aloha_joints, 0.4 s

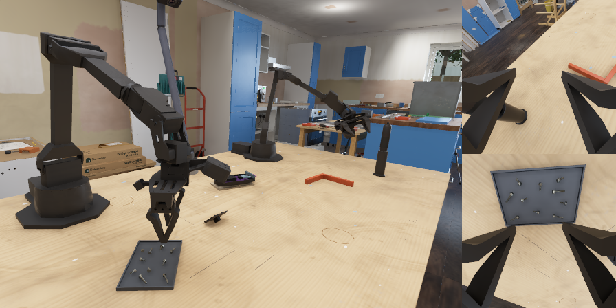R joints 9 12 103 0 65 -37, 447 -412 76, 0 -1 -100, -72 70 -1, 62. L joints -29 8 110 73 62 51, 514 523 184, 66 -60 -45, -75 -59 -31, 60. Camera 836 -689 337, -64 74 -23, 75 66 4
[-0.500, 0.134, 1.924, 1.267, 1.079, 0.881, 0.91, 0.152, 0.209, 1.806, -0.008, 1.127, -0.644, 0.94]

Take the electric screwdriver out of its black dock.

[-0.685, 0.118, 1.982, 1.408, 1.052, 1.049, 0.91, 0.152, 0.209, 1.806, -0.008, 1.127, -0.644, 0.94]
